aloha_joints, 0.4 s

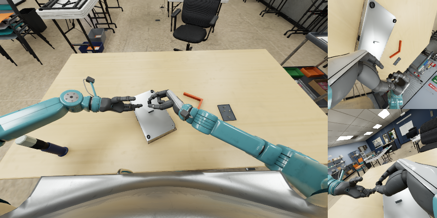R joints 27 33 -57 122 1 -29 108, 411 45 981, 5 95 -32, 99 -2 10, 5, tips 15 32 124, 16 61 125, 7 44 68. L joints 45 61 -64 108 130 -39 89, 413 109 977, -1 -97 23, -17 23 96, 33, tips 15 -14 125, 15 -80 126, 6 -44 73. Torso joints 327. Base. Head -1 58. Camera 131 -1 1368, 53 -1 -85, -2 -100 0
[0.787, 1.069, -1.124, 1.889, 2.267, -0.688, 1.550, 0.34, 0.015, -0.014, 0.125, 0.015, -0.080, 0.126, 0.006, -0.044, 0.073, 0.468, 0.581, -1.000, 2.136, 0.017, -0.503, 1.892, 0.06, 0.015, 0.032, 0.124, 0.016, 0.061, 0.125, 0.007, 0.044, 0.068, 0.327, 0.000, 0.000, 0.000, -0.022, 1.007]

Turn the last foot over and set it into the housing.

[0.459, 1.114, -0.950, 2.004, 2.370, -0.366, 1.200, 0.72, 0.015, 0.012, 0.123, 0.015, -0.106, 0.124, 0.006, -0.044, 0.075, 0.707, 0.725, -1.196, 2.130, 0.188, -0.496, 1.719, 0.00, 0.015, 0.037, 0.123, 0.016, 0.057, 0.124, 0.007, 0.043, 0.068, 0.327, 0.000, 0.000, 0.000, -0.022, 1.007]
